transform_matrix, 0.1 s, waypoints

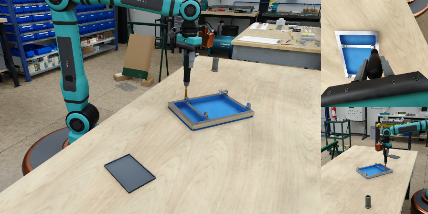R 589 94 207, 0 -1 -100, -83 56 0, 35. Base. Camera 826 -944 518, -30 85 -44, 94 33 0
matrix: -0.560 -0.828 -0.005 0.589 -0.828 0.560 -0.009 0.094 0.010 -0.001 -1.000 0.207; gripper: 0.035
base: 0.000 0.000 0.000

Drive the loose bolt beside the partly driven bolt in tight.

matrix: -0.561 -0.828 -0.001 0.589 -0.828 0.561 -0.006 0.093 0.006 -0.003 -1.000 0.218; gripper: 0.000
